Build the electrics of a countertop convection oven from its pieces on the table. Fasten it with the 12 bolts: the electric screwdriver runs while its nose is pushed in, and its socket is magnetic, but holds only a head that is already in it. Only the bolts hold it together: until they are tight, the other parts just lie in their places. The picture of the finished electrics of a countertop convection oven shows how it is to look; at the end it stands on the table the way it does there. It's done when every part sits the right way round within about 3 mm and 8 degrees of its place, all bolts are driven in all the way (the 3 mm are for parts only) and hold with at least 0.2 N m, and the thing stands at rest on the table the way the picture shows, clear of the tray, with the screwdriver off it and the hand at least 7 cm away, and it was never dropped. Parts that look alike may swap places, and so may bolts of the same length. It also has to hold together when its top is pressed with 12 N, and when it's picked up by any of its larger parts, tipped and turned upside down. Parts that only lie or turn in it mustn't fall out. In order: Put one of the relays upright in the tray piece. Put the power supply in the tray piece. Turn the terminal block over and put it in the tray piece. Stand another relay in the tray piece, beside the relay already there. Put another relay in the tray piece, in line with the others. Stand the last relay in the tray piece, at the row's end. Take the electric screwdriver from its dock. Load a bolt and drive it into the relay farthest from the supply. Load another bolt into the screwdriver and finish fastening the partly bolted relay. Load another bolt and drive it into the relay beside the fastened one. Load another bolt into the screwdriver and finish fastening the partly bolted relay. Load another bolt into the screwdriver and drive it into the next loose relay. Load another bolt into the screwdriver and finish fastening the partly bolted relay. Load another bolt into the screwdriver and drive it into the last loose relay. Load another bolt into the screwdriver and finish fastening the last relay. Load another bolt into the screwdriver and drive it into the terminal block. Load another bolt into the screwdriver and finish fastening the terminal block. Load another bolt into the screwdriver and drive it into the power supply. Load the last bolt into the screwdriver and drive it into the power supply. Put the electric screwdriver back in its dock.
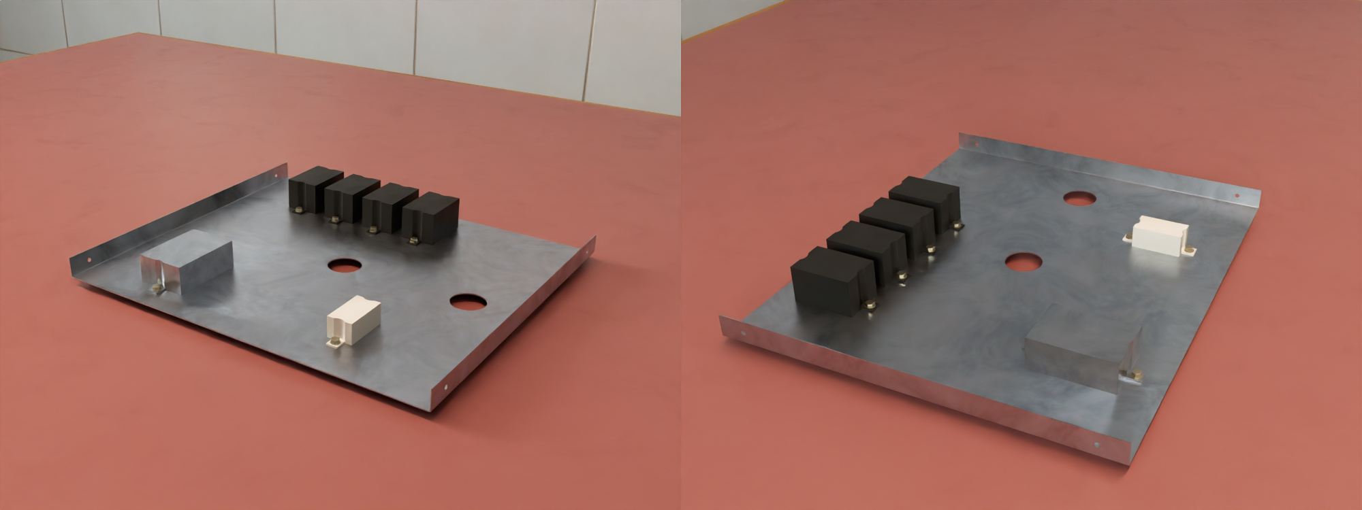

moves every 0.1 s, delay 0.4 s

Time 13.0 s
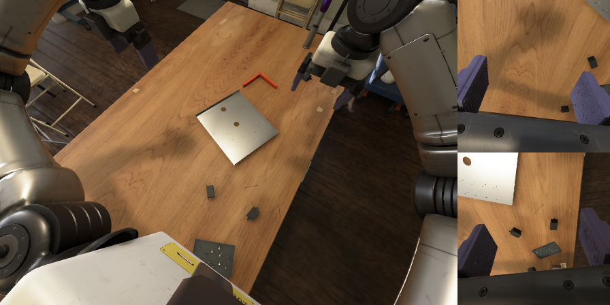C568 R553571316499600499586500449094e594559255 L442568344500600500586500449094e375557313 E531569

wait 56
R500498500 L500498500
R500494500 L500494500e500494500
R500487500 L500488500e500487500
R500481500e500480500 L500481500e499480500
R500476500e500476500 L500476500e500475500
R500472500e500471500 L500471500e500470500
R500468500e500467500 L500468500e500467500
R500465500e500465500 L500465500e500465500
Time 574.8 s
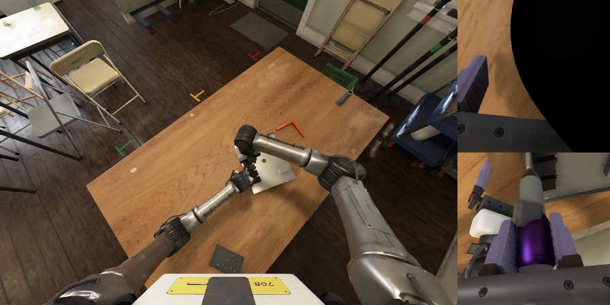C569 R525673304517596479592492537036e589620276 L520708293514594531591500458094e450657228 E500569

R501503500
hold
R501502499
hold
hold
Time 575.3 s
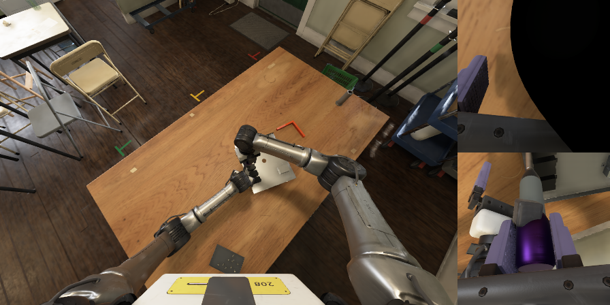C569 R525673304517596479592492538036e589620276 L520708293514594531591500458094e450657228 E500569

hold
hold
R502503498
R502503497
R501503496502500499500
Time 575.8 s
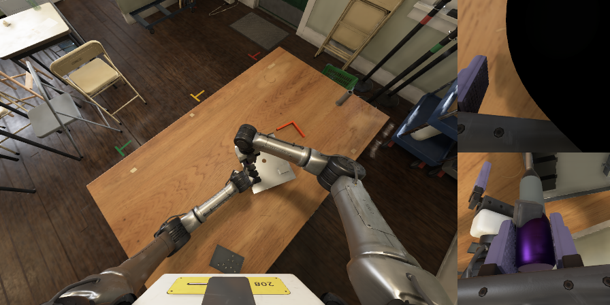C569 R524672304517596478592492537036e589620276 L520708293514594531591500458094e450657228 E500569

R501504496
R501504496
R502503496502501499500
R502503495
R503504496502501500500
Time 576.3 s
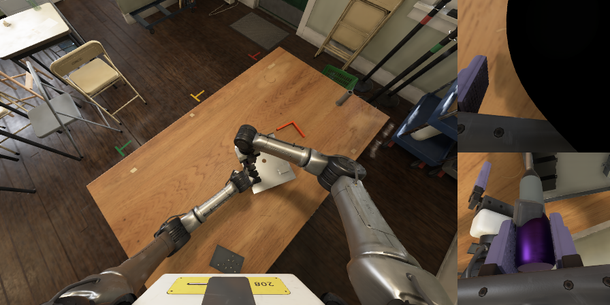C569 R524672304518596479592491537036e589620276 L520708293514594531591500458094e450657228 E500569

R504503497501501501500
R505502498
R504503498500502501500
R504503499500502501500
R503503500
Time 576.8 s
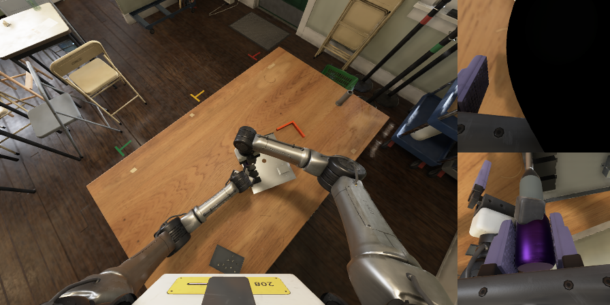C569 R524673303517597481592491539036e590620275 L520708293514594531591500458094e450657228 E500569

R503503500499501500500
R502503501
R502503501499502500500
R501503500500502499500
R500503500
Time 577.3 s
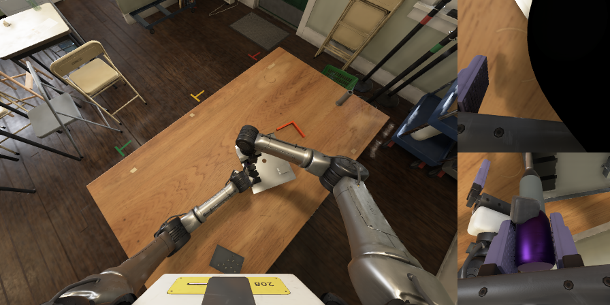C569 R525672304516596479592493539037e590620276 L520708293514594531591500458094e450657228 E500569

R499502500500500498500
R498502499501500498500
R498503498502500498500
R498503497502500498500
R499503497503500498500
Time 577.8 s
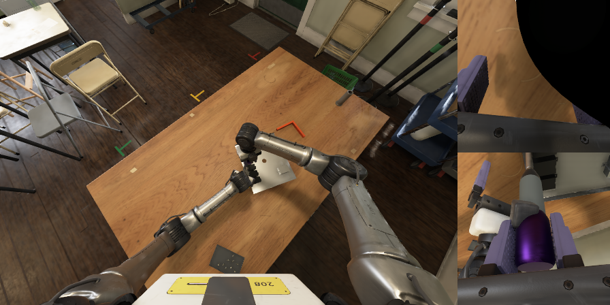C569 R525672305516596476593494537036e588620276 L520708293514594531591500458094e450657228 E500569

R499503496
R499503496504500499500
R499502495
R500503495504499499500
R501503495
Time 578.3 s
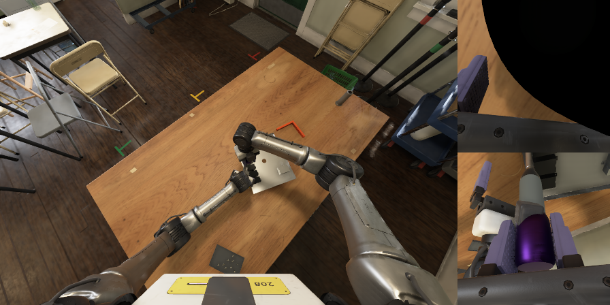C569 R524672305518595476593492537036e587620277 L520708293514594531591500458094e450657228 E500569

R503503496504500500500
R504503497504500500500
R505503498503500500500
R504503499503500500500
R504503500502501500500
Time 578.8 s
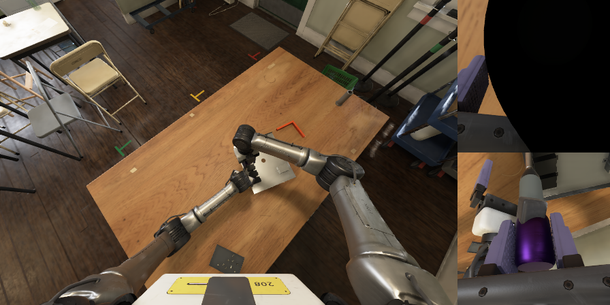C569 R523672303518596478592491537037e588621276 L520708293514594531591500458094e450657228 E500569

R504503501
R504503501501502500500
R504503501501502500500
R503502501501501500500
R502502501501501499500
